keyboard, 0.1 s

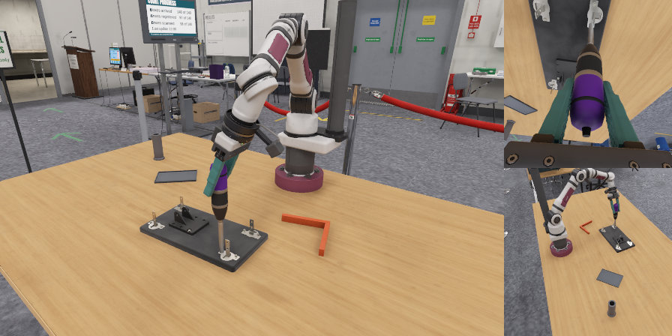R -79 290 610, -36 91 20, -49 0 -87, 36. Camera 1232, 0 38 93, 100 0 0

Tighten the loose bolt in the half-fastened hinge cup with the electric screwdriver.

> r2 w1 x10
